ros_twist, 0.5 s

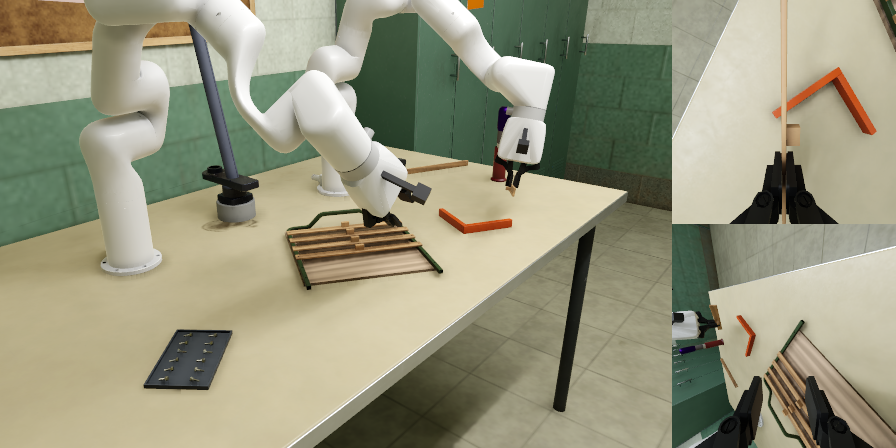R 557 -45 169, 0 71 -71, 0 -71 -71, 44. L 554 436 103, 0 -28 -96, -90 -42 13, 3. Camera 1127 -812 512, -64 68 -37, 73 68 -2

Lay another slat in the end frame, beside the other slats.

right_twist: {linear: {x: 0.001, y: 0.000, z: 0.000}, angular: {x: 0.00, y: 0.00, z: 0.00}}
right_gripper: {position: 0.043}
left_twist: {linear: {x: -0.051, y: -0.218, z: 0.023}, angular: {x: -0.25, y: 0.20, z: 0.53}}
left_gripper: {position: 0.000}
